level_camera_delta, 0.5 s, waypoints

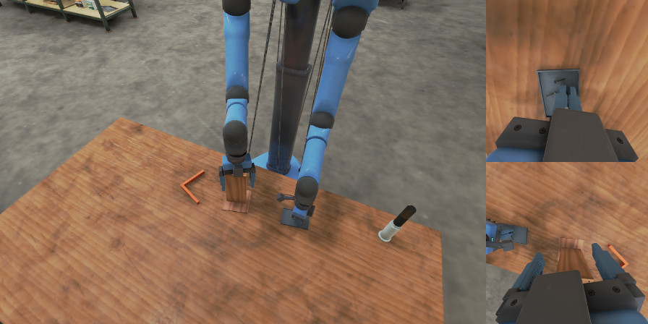R -25 740 528, 1 99 -17, -99 -1 -13, 94. L 223 942 493, 3 100 -3, -44 -1 -90, 6. Base. Camera 1724, -1 76 65, 100 1 0

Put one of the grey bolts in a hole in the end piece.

R500500500 L501485500500500500494
